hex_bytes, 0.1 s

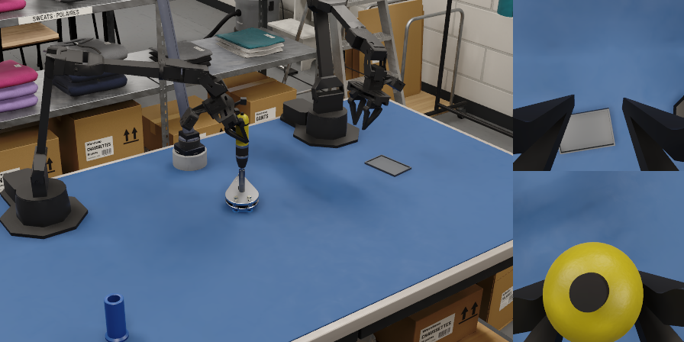R -27 827 1831, 49 87 9, 18 0 -98, 34. L 303 870 2027, -15 98 -10, -48 2 88, 40. Camera 1016, 0 45 89, 100 -1 0

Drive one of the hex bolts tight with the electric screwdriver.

7FC8008068008008008E7800800800800800800649
